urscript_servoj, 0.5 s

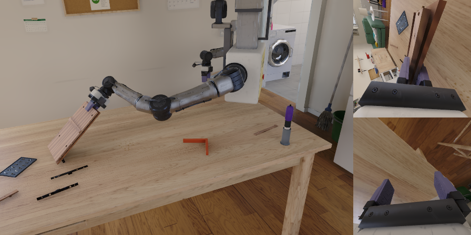R joints 18 87 -24 133 84 -88 44, 330 -402 122, 0 0 -100, 0 -100 0, 94. L joints 69 37 -50 64 14 -86 -22, 730 480 200, 46 64 -62, -35 -51 -78, 15. Torso joints 394. Base. Camera -165 1550 763, 32 -84 -43, -94 -34 -4
servoj([0.3221, 1.5194, -0.4222, 2.3289, 1.4661, -1.5310, 0.7767]) # right
rq_move(0) # right
servoj([1.2025, 0.6451, -0.8799, 1.1211, 0.2521, -1.5023, -0.3868]) # left
rq_move(213) # left
set_torso([0.394])
set_base([0.000, 0.000, 0.0000])

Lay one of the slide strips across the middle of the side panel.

servoj([0.3221, 1.5203, -0.4221, 2.3280, 1.4664, -1.5305, 0.7754]) # right
servoj([1.1817, 0.6381, -0.8764, 1.1754, 0.2489, -1.5670, -0.3515]) # left
rq_move(254) # left
